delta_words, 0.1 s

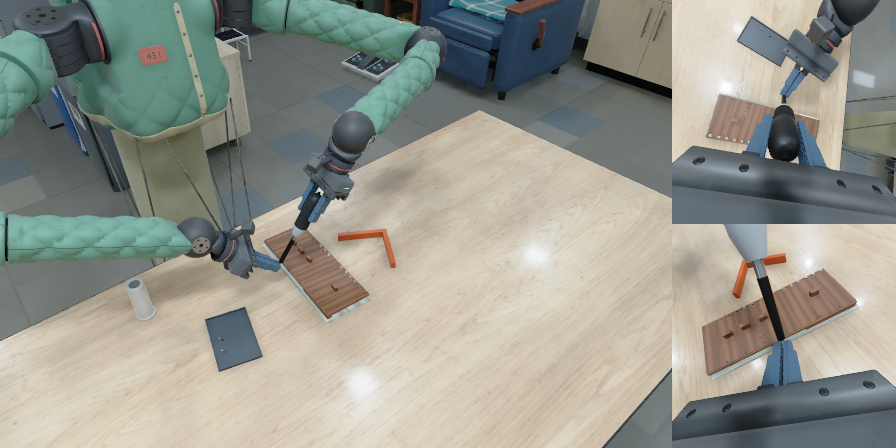R -168 862 864, 71 66 24, 31 1 -95, 2. L -78 723 893, -49 86 -17, -57 -17 81, 32. Base. Camera 1693, -2 65 76, 100 2 0

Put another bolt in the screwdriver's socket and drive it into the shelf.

R right 0 open 7 L up 1 tipaway 0 close 32 B500500500
